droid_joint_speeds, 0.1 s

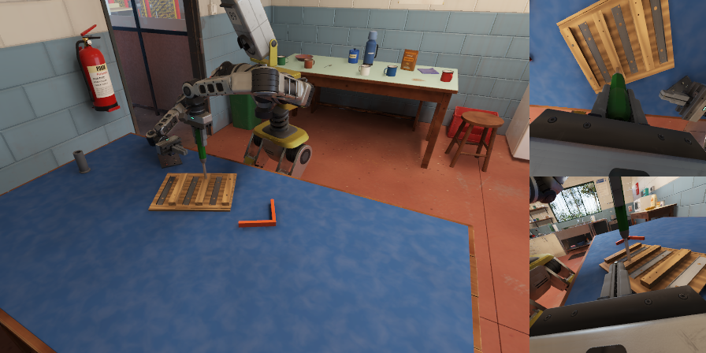R joints 36 48 -54 79 -31 75 -104, 408 -130 96, -17 98 -5, 99 17 0, 2. L joints 114 16 -108 98 -68 77 85, 410 23 201, 1 1 -100, 17 -98 -1, 28. Torso joints 358. Base. Camera 977 959 734, -59 -60 -55, -71 70 -1

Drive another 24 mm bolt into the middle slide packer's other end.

[0.00, 0.00, 0.00, 0.00, 0.00, 0.00, 0.00, 1.00, 0.00, 0.00, 0.00, 0.00, 0.00, 0.00, 0.00, 1.00, 0.000, 0.000, 0.000, 0.00]
